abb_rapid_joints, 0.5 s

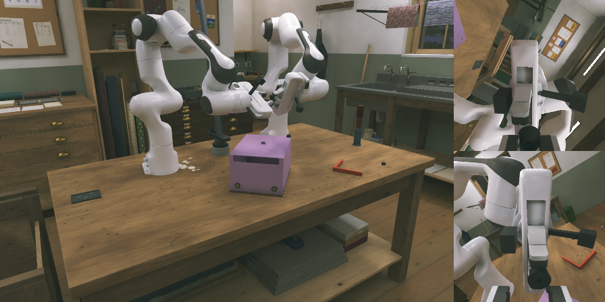R joints 11 -10 10 146 106 76 -108, 448 -24 370, 0 100 -2, 87 -1 -49, 36. L joints 22 -7 1 142 105 72 -17, 460 8 375, -1 -100 -4, 50 -4 87, 18. Camera 1519 -844 592, -82 48 -32, 51 86 -3
T_ROB_R: MoveAbsJ [11.1,-9.7,10.1,145.7,105.9,76.4,-108.0], vmax, fine, tool0;
T_ROB_R: g_MoveTo 36.3;
T_ROB_L: MoveAbsJ [21.9,-7.3,1.4,142.0,105.1,72.4,-16.7], vmax, fine, tool0;
T_ROB_L: g_MoveTo 18.3;

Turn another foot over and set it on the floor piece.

T_ROB_R: MoveAbsJ [4.7,-22.8,7.0,148.9,80.7,70.9,-99.5], vmax, fine, tool0;
T_ROB_L: MoveAbsJ [26.9,-1.0,9.6,124.1,83.5,46.6,8.4], vmax, fine, tool0;
T_ROB_L: g_MoveTo 14.4;
